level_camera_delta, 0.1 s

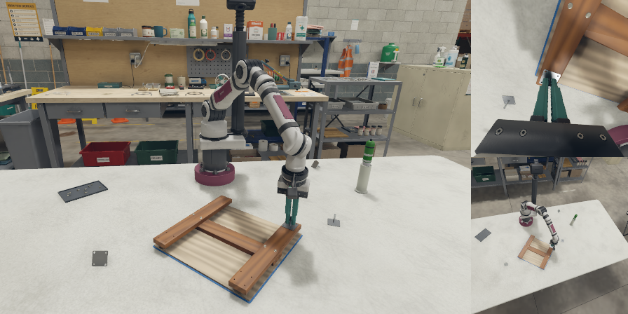R 169 463 698, 5 99 13, -94 0 33, 5. Camera 1278, 1 36 93, 100 -2 0

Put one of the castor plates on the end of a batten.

R500501500499500500514
